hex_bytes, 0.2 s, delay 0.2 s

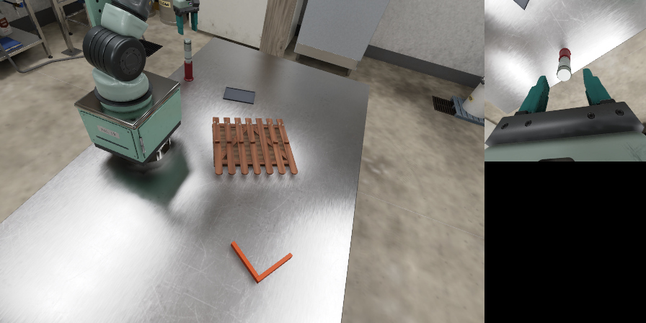R -173 524 1182, 3 100 -3, -72 0 -69, 60. Camera 773, 9 75 65, 99 -12 0

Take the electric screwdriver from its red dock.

7FC7F383D7FA7FB7FF5B7
